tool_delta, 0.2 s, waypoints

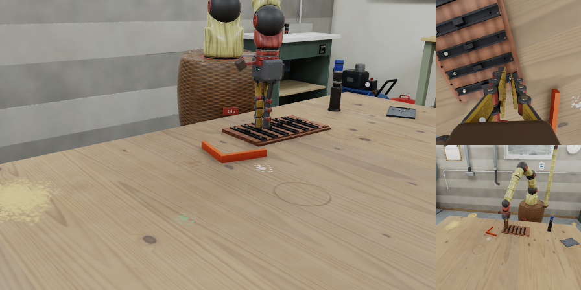R 138 328 1198, 0 100 -1, 38 -1 -92, 8. Base. Camera 389, 0 32 95, 100 -2 0

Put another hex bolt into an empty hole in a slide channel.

R542491495501499500507 B500500500
